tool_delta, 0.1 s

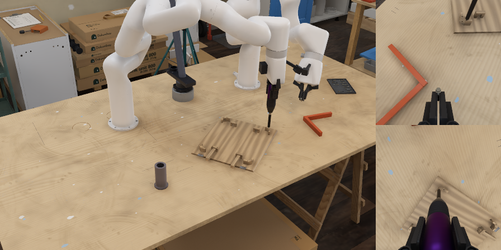R 320 789 1475, 1 100 0, 14 0 -99, 35. L 484 887 1620, -26 82 -51, -89 0 46, 2. Camera 983, 0 54 84, 100 0 0

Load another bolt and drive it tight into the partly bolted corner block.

R499500502500500500466 L500500500500500500499
